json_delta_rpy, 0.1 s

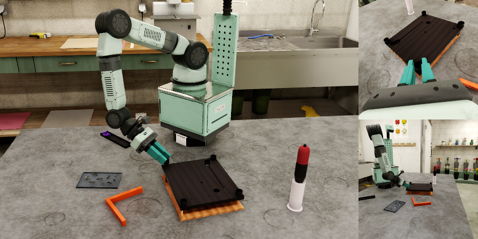R 336 118 85, -21 80 -57, 97 26 0, 21. Camera 1141 840 712, -71 -58 -40, -63 78 0

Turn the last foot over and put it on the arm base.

{"arm": {"position": {"x": 0.0, "y": 0.0, "z": -4.0}, "grip": 0.00}}
